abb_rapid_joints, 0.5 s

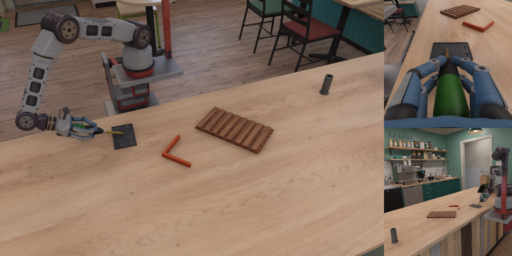R joints 56 60 83 35 93 -68, 686 -309 60, 9 89 -44, 100 -10 1, 6, tips 20 -10 145, 18 13 146, -18 12 145, -18 -12 145. Torso joints 355. Base. Camera 1757 -284 928, -70 28 -66, 38 93 0
MoveAbsJ [55.8,60.3,83.4,35.3,92.9,-68.3], vmax, fine, tool0;
g_MoveTo 6.3;
Set_thumb [20.5,-9.7,144.6];
Set_index [18.4,12.6,145.6];
Set_middle [-18.4,12.2,145.2];
Set_ring [-18.4,-11.5,145.5];
Set_torso [355.0];
Set_base [0.0,0.0,0.0];

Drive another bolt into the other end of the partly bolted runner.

MoveAbsJ [55.0,59.2,85.6,35.8,91.4,-68.6], vmax, fine, tool0;
g_MoveTo 0.0;
Set_thumb [17.5,2.9,138.0];
Set_index [19.4,-7.4,135.6];
Set_middle [-17.4,-6.8,135.7];
Set_ring [-17.4,9.7,135.1];
